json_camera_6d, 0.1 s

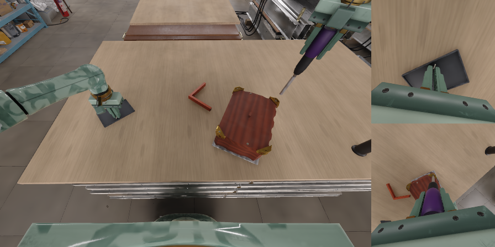R 370 -209 420, 0 56 83, 79 50 -34, 34. L -313 -40 653, 0 56 83, -100 -1 0, 6. Base. Head 0 56. Camera 535, 0 -56 -83
{"right": {"position": [0.370, -0.209, 0.420], "rotation": [0.609, -0.661, 0.439, 0.793, 0.504, -0.341], "gripper": 0.034}, "left": {"position": [-0.313, -0.040, 0.653], "rotation": [-0.008, 0.828, -0.560, -1.000, -0.006, 0.004], "gripper": 0.006}, "base": [0.000, 0.000, 0.000], "head": [0.001, 0.978]}

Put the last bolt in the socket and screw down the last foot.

{"right": {"position": [0.369, -0.210, 0.419], "rotation": [0.609, -0.661, 0.438, 0.793, 0.504, -0.341], "gripper": 0.024}, "left": {"position": [-0.313, -0.040, 0.654], "rotation": [-0.008, 0.829, -0.559, -1.000, -0.006, 0.005], "gripper": 0.005}, "base": [0.000, 0.000, 0.000], "head": [0.003, 0.976]}
